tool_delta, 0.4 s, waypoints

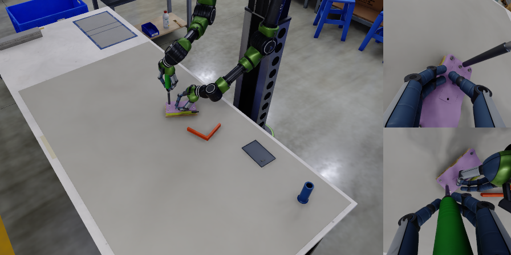R -126 1051 1298, 1 100 -2, 87 -2 -50, 17, tips 0 -17 146, 12 16 147, -12 17 146. L -76 1169 1271, -70 72 -6, -42 -34 84, 3, tips 0 11 145, 12 -9 146, -12 -9 146. Base. Camera 1995, 0 73 69, 100 0 0

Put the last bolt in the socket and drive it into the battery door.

R499500489500500500485t500510497i500494498m500488496 L507505488500500500504t500499500i500500500m500494502 B500500500
